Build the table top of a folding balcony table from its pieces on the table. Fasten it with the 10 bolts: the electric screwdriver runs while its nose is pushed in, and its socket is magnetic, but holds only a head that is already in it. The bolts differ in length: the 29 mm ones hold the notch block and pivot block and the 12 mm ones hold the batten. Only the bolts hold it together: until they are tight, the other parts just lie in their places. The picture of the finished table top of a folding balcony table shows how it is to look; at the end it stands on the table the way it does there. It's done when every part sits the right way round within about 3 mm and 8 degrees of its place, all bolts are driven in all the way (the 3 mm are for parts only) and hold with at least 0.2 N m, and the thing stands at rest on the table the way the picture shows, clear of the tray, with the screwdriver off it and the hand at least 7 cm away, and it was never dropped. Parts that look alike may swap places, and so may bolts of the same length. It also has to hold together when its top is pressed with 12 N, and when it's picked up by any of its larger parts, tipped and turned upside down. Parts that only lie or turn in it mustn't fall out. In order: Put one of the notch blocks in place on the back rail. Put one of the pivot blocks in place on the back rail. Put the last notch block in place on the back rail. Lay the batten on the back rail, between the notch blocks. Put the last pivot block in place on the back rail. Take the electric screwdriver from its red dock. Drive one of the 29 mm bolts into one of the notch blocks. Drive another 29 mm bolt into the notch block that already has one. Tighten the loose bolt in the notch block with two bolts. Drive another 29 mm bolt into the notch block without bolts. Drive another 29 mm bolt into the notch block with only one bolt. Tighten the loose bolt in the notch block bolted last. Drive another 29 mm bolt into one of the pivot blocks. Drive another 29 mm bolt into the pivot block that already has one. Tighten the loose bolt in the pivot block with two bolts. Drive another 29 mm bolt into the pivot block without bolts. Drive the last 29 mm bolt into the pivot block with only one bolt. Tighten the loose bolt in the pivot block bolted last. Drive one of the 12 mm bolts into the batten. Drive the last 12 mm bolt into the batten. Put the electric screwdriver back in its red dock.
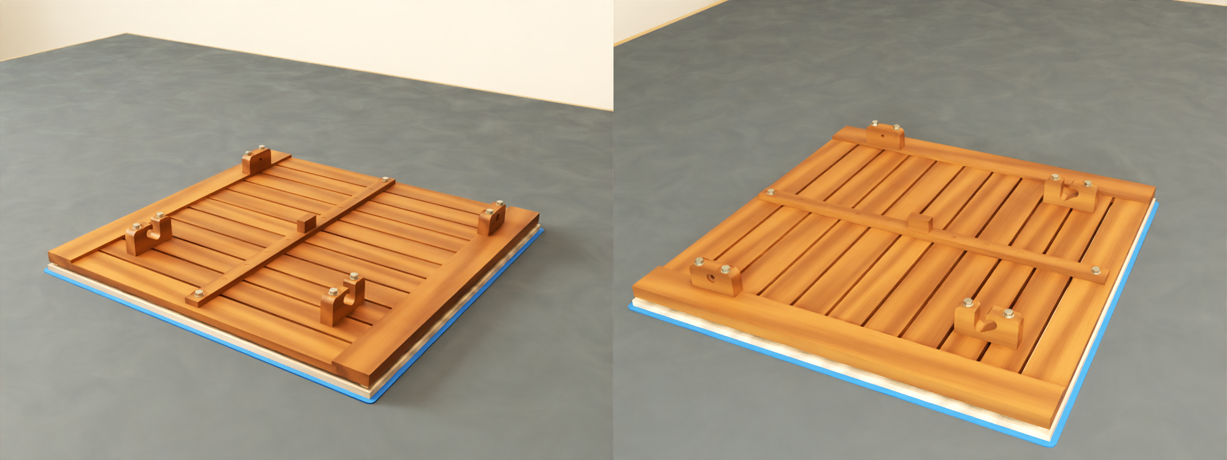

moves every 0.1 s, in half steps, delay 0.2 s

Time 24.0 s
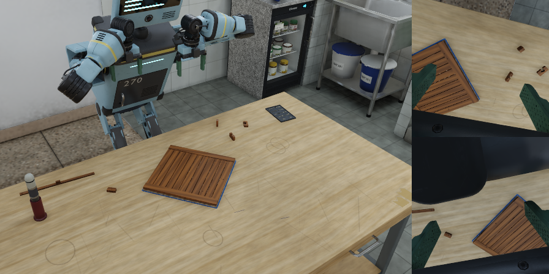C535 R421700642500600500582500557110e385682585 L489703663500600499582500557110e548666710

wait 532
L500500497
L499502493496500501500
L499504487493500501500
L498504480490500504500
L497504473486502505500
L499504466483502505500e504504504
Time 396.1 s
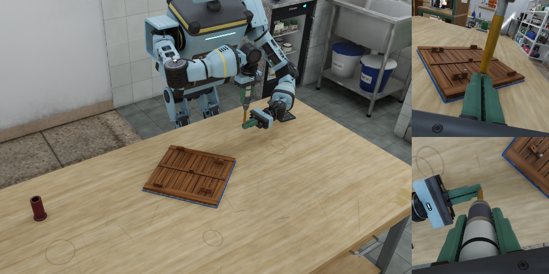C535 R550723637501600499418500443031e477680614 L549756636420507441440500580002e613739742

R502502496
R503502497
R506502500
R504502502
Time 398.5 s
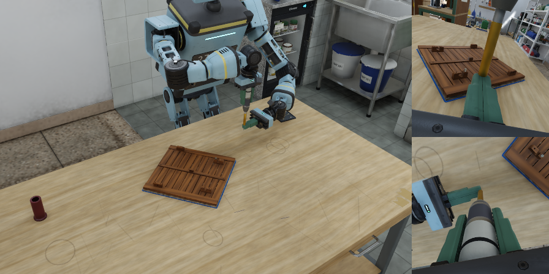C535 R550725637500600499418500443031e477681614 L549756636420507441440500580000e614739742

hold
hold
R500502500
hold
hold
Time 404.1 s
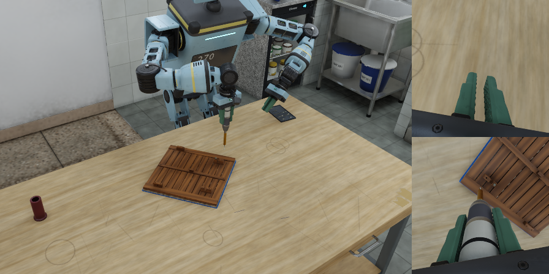C535 R525735605501600499418500443031e448686612 L583767695455582466445504583012e641697779

R497522494 L546516599532506455500e498476528
R501512501 L546516599532504458500
L546520596531504459500
L538528584527504465500
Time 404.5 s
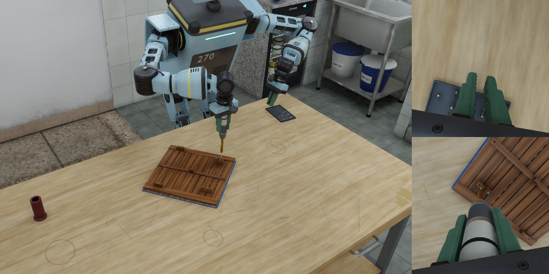C535 R524739604501600499418500443031e447687612 L592770714479597484448503585012e640692787

L529532563521504473500
L518540538512502484500
L509544516506502492500
L503538506
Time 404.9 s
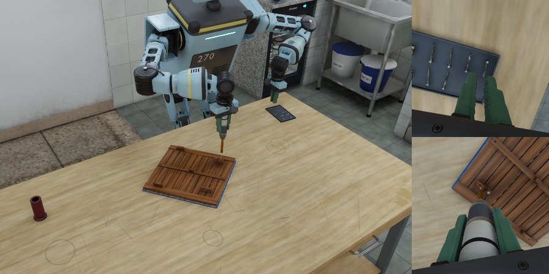C535 R524739604501600499418500443031e447688612 L598777728499600499450501587012e639694789

L501526501501500499500
L500512500
hold
hold
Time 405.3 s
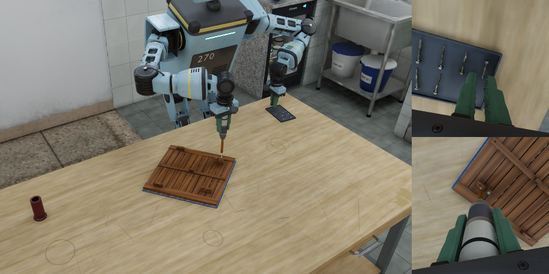C535 R524739604501600499418500443031e447688612 L599783729500600500450500587012e639696787

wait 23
R500500497
R502504496
R502506496
R502504496
R503504497
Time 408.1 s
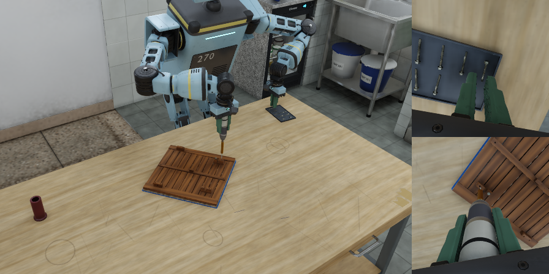C535 R525740603501600499418500443031e447688612 L598783729500600500450500587012e639696787

R503504500
R501504501
R500502500
R500504500
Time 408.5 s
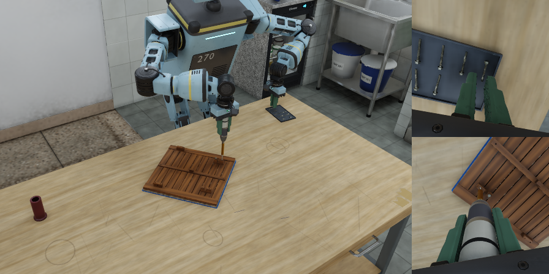C535 R525742603501600499418500443031e448689613 L599783729500600500450500587012e639696787

R500504503
R500506503
R500498500
hold
